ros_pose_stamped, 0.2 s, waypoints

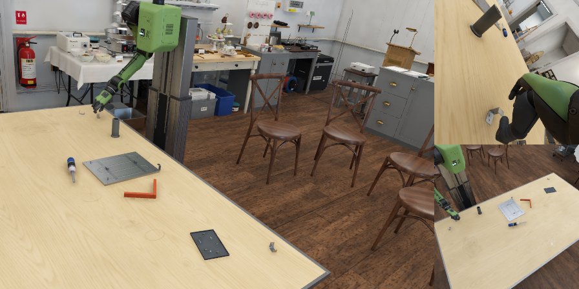R 221 -261 796, 29 -29 -91, 88 45 14, 25, tips 17 19 106, 16 74 107, 6 43 74, -10 41 66. Base. Camera 1578 1540 1657, -76 -51 -40, -60 78 15
pose: {position: {x: 0.2211, y: -0.2609, z: 0.7963}, orientation: {x: 0.522, y: 0.827, z: -0.048, w: 0.205}}
gripper: {position: 0.0246}
thumb: {thumb_x: 0.0166, thumb_y: 0.0191, thumb_z: 0.1063}
index: {index_x: 0.0164, index_y: 0.0742, index_z: 0.1075}
middle: {middle_x: 0.0062, middle_y: 0.0432, middle_z: 0.0737}
ring: {ring_x: -0.0099, ring_y: 0.0405, ring_z: 0.0662}
base: {forward: 0.0000, left: 0.0000, turn_left: 0.000}

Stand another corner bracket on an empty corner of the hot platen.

pose: {position: {x: 0.2209, y: -0.2595, z: 0.7838}, orientation: {x: 0.520, y: 0.826, z: -0.049, w: 0.212}}
thumb: {thumb_x: 0.0165, thumb_y: 0.0189, thumb_z: 0.1064}
index: {index_x: 0.0168, index_y: 0.0741, index_z: 0.1071}
middle: {middle_x: 0.0062, middle_y: 0.0432, middle_z: 0.0738}
ring: {ring_x: -0.0099, ring_y: 0.0405, ring_z: 0.0660}
